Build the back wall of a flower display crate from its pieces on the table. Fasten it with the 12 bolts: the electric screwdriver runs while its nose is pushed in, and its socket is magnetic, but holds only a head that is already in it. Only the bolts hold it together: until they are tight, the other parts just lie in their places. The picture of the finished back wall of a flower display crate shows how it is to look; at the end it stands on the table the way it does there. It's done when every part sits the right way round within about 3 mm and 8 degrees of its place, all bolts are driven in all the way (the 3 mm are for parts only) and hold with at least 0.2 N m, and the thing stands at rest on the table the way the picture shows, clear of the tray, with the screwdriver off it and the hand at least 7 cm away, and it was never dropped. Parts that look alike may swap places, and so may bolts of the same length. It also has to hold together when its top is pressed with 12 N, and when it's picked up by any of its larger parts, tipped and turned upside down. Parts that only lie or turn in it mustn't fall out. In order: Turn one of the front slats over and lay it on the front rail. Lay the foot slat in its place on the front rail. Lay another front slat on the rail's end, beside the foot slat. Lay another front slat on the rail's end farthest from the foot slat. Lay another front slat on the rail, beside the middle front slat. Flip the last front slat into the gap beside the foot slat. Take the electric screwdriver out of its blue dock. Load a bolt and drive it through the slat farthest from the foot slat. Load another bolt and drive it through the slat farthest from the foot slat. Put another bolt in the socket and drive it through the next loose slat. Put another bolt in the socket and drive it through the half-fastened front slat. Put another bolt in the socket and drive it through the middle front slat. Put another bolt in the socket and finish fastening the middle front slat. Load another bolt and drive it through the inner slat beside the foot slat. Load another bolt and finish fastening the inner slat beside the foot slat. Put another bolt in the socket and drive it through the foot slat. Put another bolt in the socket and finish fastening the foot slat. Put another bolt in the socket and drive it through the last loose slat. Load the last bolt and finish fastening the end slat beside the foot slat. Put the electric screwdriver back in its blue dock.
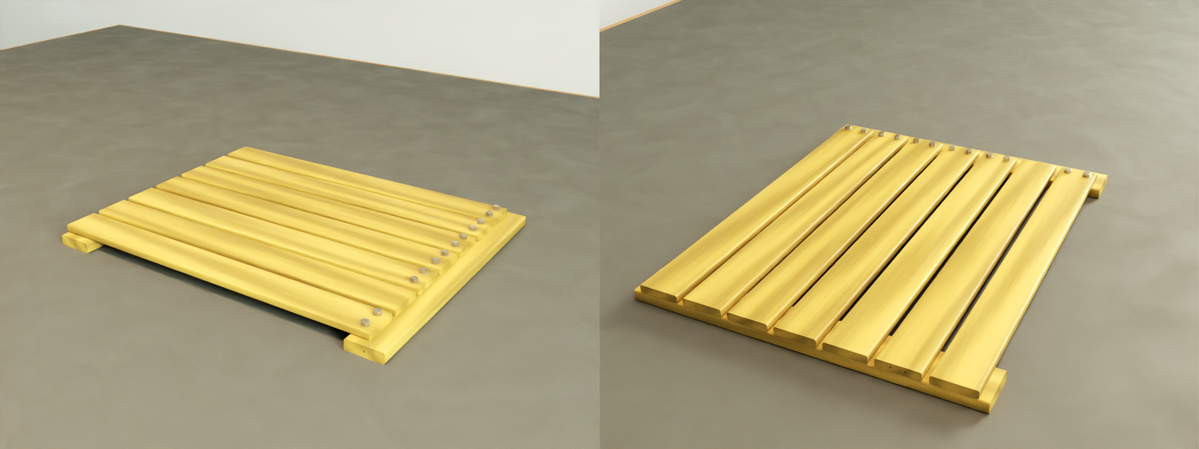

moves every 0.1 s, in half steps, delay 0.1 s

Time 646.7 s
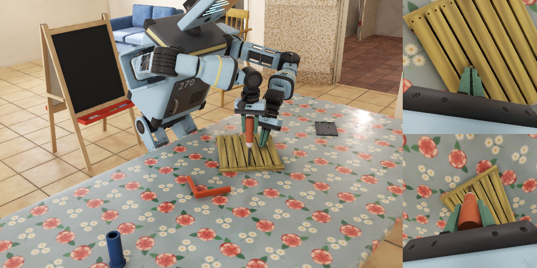C525 R541665594501600502404500527034e467591583 L558699630473590467424501565002e601634717

hold
hold
hold
hold
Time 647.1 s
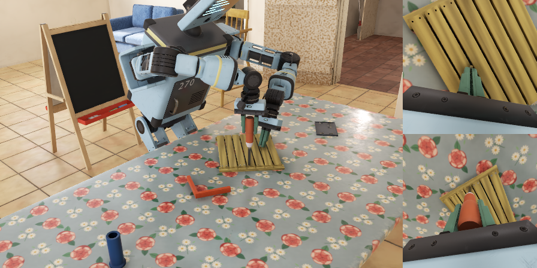C525 R541665594501600502403500526034e467591583 L558699630473590467424501565002e601634717

hold
hold
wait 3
R499506498
R499494498
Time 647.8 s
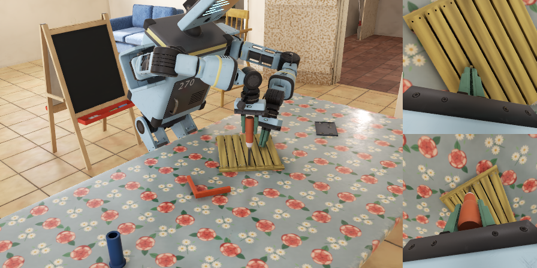C525 R541665594501600503404500527034e467591583 L558699630473590467424501565002e601634717

R499484498
R499478498
R500468500
R503472501
